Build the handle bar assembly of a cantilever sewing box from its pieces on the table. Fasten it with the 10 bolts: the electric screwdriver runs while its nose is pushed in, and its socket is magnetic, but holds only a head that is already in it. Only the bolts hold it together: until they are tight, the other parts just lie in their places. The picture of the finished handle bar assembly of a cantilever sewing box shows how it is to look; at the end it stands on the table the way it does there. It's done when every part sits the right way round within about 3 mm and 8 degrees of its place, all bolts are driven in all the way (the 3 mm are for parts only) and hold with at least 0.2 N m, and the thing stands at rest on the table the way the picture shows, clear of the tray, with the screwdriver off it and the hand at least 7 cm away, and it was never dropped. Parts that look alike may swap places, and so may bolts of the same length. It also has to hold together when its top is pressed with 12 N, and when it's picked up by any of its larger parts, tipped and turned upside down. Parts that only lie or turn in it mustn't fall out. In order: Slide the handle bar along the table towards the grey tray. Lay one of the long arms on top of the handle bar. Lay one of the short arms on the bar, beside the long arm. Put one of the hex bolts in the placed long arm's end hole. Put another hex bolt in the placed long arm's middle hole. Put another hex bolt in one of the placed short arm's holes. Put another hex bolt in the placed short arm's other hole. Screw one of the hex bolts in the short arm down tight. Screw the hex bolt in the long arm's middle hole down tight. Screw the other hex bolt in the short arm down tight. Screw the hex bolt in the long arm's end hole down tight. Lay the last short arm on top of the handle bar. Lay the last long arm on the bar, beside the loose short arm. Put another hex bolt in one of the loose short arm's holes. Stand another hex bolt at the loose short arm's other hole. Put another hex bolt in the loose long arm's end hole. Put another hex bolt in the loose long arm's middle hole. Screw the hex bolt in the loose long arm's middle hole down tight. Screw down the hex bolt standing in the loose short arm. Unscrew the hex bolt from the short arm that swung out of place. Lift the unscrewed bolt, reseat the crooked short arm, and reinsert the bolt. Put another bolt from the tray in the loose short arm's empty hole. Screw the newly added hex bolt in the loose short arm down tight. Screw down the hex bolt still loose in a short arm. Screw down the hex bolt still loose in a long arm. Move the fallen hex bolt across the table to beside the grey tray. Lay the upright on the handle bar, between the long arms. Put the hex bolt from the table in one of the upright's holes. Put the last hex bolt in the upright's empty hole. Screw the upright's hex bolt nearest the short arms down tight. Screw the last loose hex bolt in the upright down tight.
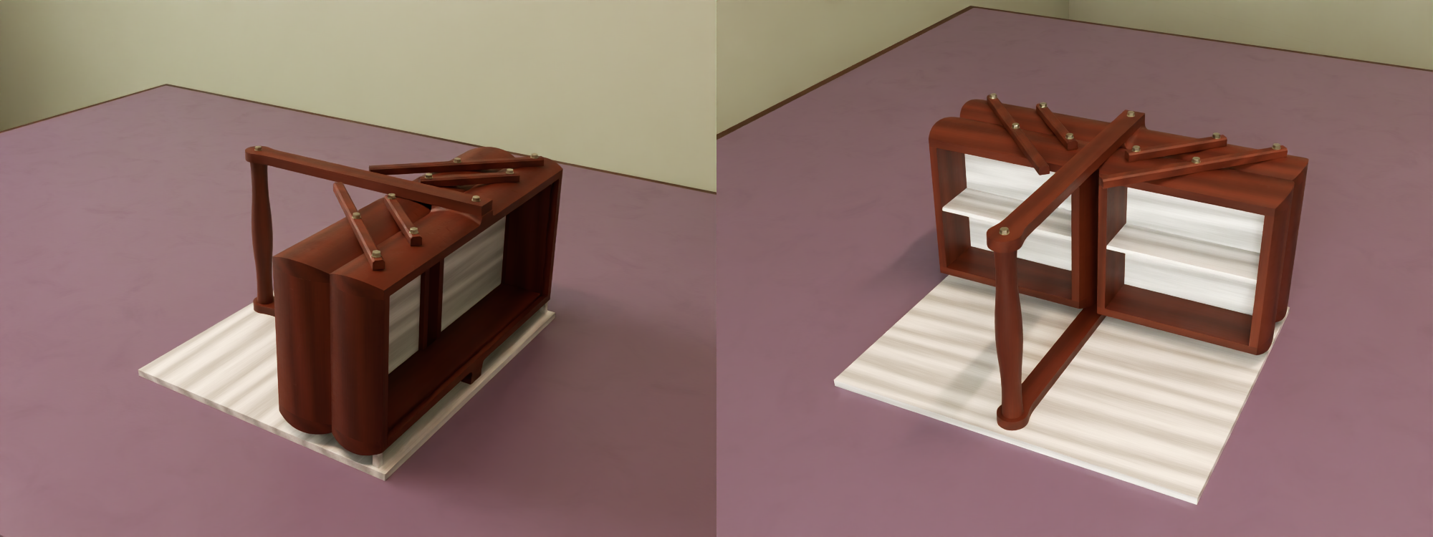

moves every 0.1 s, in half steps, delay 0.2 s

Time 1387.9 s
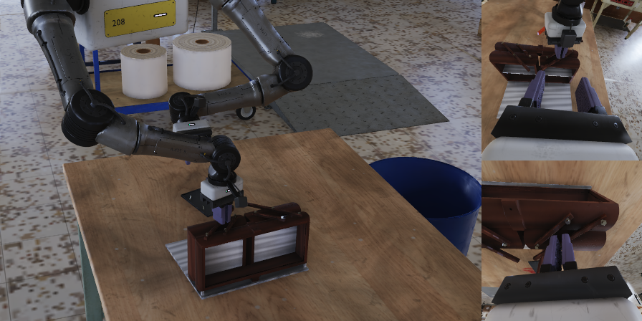C527 R495747648496600498423496437006e422670632 L482723687535537414407500463054e543687750

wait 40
R499500502
hold
R496500502
R494500500
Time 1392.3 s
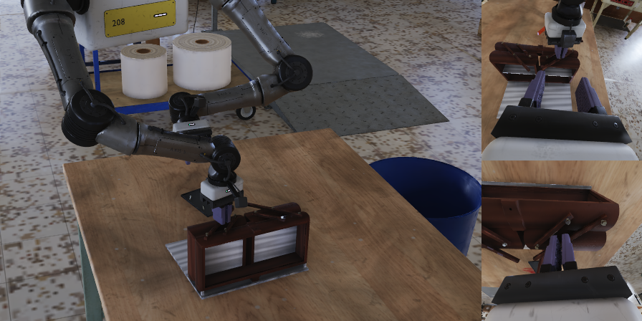C527 R495747648496600498423496437006e422670632 L482723687535537414407500463054e543687750

R494500500
R496500502
R496502502
R494502500
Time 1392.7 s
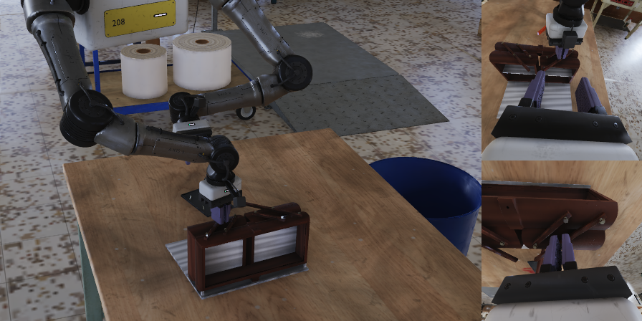C527 R494747648497600498423496437006e421670631 L482723687535537414407500463054e543687750

hold
R497502500
R500504500
R500504500
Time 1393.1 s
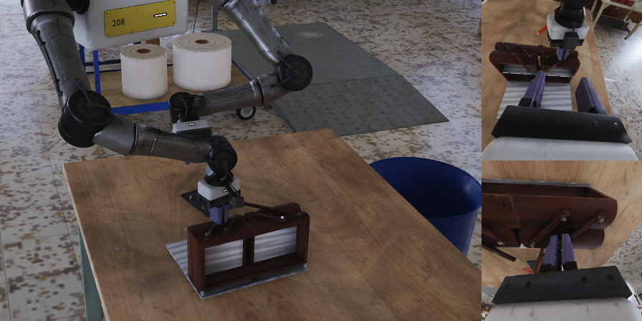C527 R493747648496600498423496437006e421670631 L481723687535537414407500463054e543687750

R500504500
R500506500
hold
R499506502
hold
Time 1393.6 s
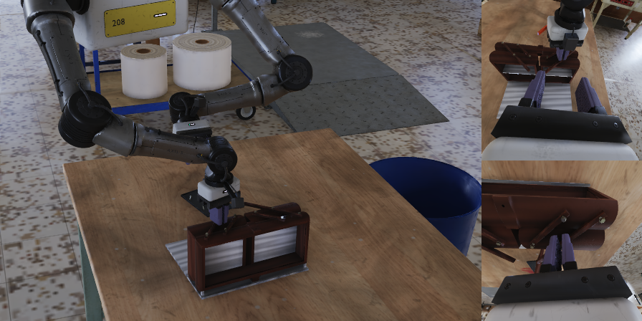C527 R493747648496600498423496437006e421670631 L482723687535537414407500463054e543686750

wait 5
R500506503500498500500
R503506503500478500500
R505506504500456500500
R500504506500444500500
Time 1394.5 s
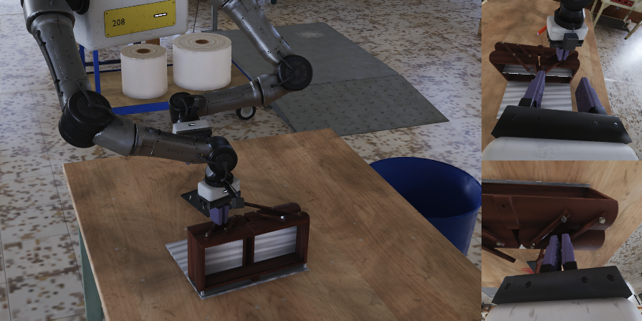C527 R494748648497600498427496432006e422670631 L482723687535537414407500463054e543687750

R500504506500440497500
R499504507500440500500
R498504506500440500500e512484495
R498504506500442500500
